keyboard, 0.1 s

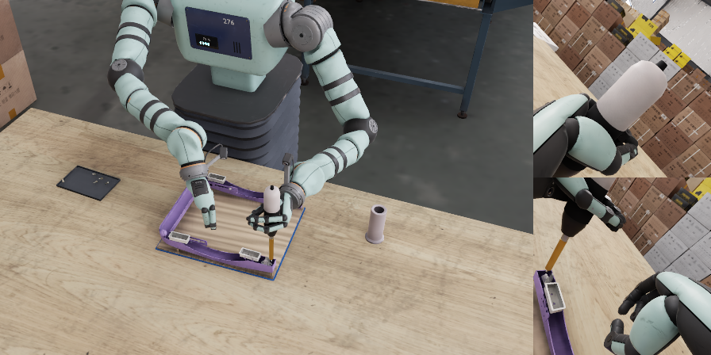R -120 1000 1019, 15 98 -10, 19 -13 -97, 2, tips 15 29 90, 15 51 92, 5 36 62. L -26 933 964, -92 -2 -39, -39 -4 92, 0, tips 13 -32 102, 17 -37 103, 3 -36 101. Base. Camera 1132, 0 64 77, 100 -1 0

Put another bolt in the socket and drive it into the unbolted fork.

L> f1 s1
